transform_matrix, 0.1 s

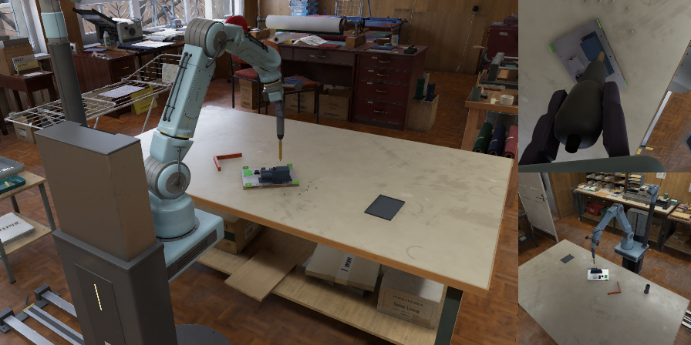R 565 -98 1070, 10 -23 -97, -91 -41 0, 34. Base. Camera -697 -812 1543, 75 49 -44, 53 -85 -2
matrix: 0.401 -0.910 0.105 0.565 -0.879 -0.415 -0.234 -0.098 0.257 0.002 -0.967 1.070; gripper: 0.034
base: 0.000 0.000 0.000

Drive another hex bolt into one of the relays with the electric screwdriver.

matrix: 0.401 -0.910 0.106 0.581 -0.879 -0.415 -0.234 -0.060 0.257 0.000 -0.966 1.073; gripper: 0.020
